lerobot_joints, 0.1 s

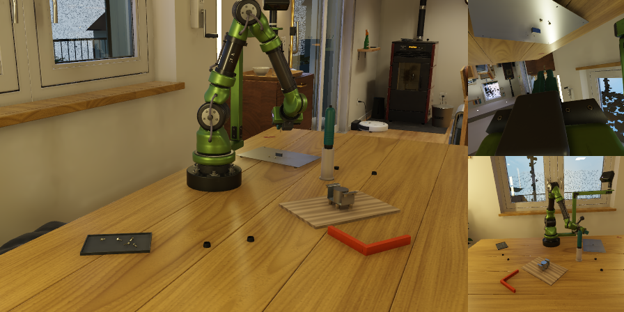R joints -16 13 20 142 57 70 11, 99 303 901, -49 73 -48, -83 -55 1, 6. Camera 716 -1305 1244, -43 87 -26, 90 45 1
{"j1.pos": -16.1, "j2.pos": 12.7, "j3.pos": 20.0, "j4.pos": 142.4, "j5.pos": 56.6, "j6.pos": 70.1, "j7.pos": 10.9, "grip.pos": 6}

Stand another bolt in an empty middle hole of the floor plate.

{"j1.pos": -21.9, "j2.pos": 22.7, "j3.pos": 22.2, "j4.pos": 142.5, "j5.pos": 75.3, "j6.pos": 64.0, "j7.pos": 0.3, "grip.pos": 0}
